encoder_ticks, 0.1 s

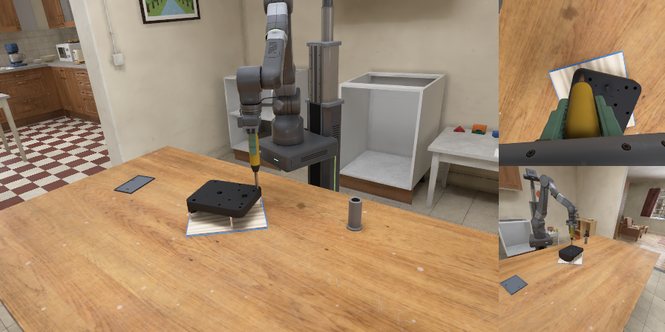R joints -48 29 90 -1 61 -94, 417 294 227, 1 0 -100, 62 79 0, 33. Torso joints 449. Base. Camera 958 1207 630, -45 -80 -40, -85 52 -8
1505,2381,3070,2038,2740,981,33,449,0,0,2048

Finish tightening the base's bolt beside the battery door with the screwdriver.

1505,2383,3075,2038,2730,981,23,449,0,0,2048
